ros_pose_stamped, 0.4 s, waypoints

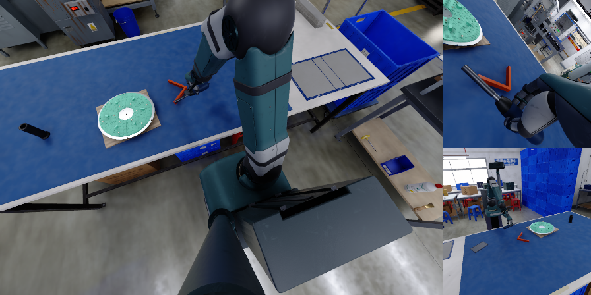R 557 105 123, 5 -6 -100, 96 28 3, 24, tips 16 29 123, 21 67 125, 5 68 124. Base. Camera -7 155 725, 34 -12 -93, -33 -95 0
pose: {position: {x: 0.5568, y: 0.1052, z: 0.1233}, orientation: {x: 0.602, y: 0.798, z: -0.009, w: 0.038}}
gripper: {position: 0.0241}
thumb: {thumb_x: 0.0156, thumb_y: 0.0288, thumb_z: 0.1234}
index: {index_x: 0.0211, index_y: 0.0674, index_z: 0.1249}
middle: {middle_x: 0.0046, middle_y: 0.0683, middle_z: 0.1245}
base: {forward: 0.0000, left: 0.0000, turn_left: 0.000}

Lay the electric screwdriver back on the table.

pose: {position: {x: 0.5421, y: 0.0788, z: 0.0804}, orientation: {x: 0.637, y: 0.770, z: -0.015, w: 0.014}}
gripper: {position: 0.0089}
thumb: {thumb_x: 0.0181, thumb_y: 0.0538, thumb_z: 0.1144}
index: {index_x: 0.0205, index_y: 0.0483, index_z: 0.1187}
middle: {middle_x: 0.0042, middle_y: 0.0600, middle_z: 0.1218}
